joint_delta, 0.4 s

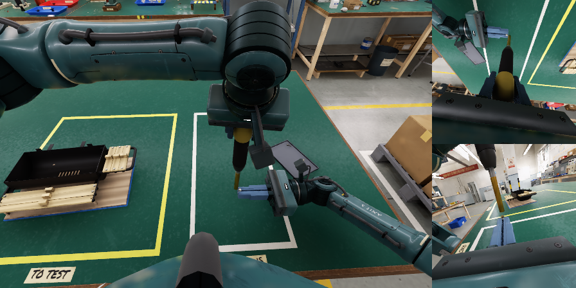R joints 18 42 -44 87 -35 61 -108, 392 -88 70, 1 100 4, 100 -1 -1, 2. L joints 99 6 -83 107 74 -95 89, 402 -71 267, 43 -8 -90, 18 98 0, 35. Torso joints 363. Base. Camera 111 -5 533, 70 -4 -71, -6 -100 0

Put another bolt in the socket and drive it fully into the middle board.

R502496497509495489506499 L501500501501501499500465 B500500500
